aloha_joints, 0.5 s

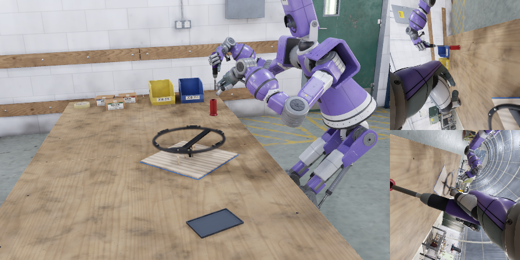R joints 37 63 30 95 117 -76 -122, 510 -421 299, 91 14 -38, -15 99 0, 0, tips 65 96 78, 21 39 87, 5 33 76, -11 27 63. L joints 84 37 -40 118 69 -69 -65, 545 34 230, 75 -16 -64, 29 95 10, 4, tips 17 -33 106, 18 -61 108, 6 -44 74, -10 -40 66. Torso joints 359. Base. Camera 862 1721 646, -12 -94 -32, -99 14 -4
[1.474, 0.648, -0.699, 2.055, 1.211, -1.198, -1.128, 0.05, 0.017, -0.033, 0.106, 0.018, -0.061, 0.108, 0.006, -0.044, 0.074, -0.010, -0.040, 0.066, 0.649, 1.106, 0.527, 1.652, 2.050, -1.328, -2.133, 0.00, 0.065, 0.096, 0.078, 0.021, 0.039, 0.087, 0.005, 0.033, 0.076, -0.011, 0.027, 0.063, 0.359, 0.000, 0.000, 0.000]

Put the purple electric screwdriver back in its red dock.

[1.473, 0.649, -0.697, 2.055, 1.213, -1.197, -1.130, 0.05, 0.018, -0.033, 0.107, 0.018, -0.062, 0.108, 0.006, -0.044, 0.075, -0.010, -0.040, 0.066, 0.650, 1.111, 0.525, 1.654, 2.051, -1.327, -2.127, 0.00, 0.064, 0.096, 0.080, 0.022, 0.039, 0.078, 0.006, 0.035, 0.067, -0.011, 0.030, 0.057, 0.359, -0.003, -0.014, -0.001]
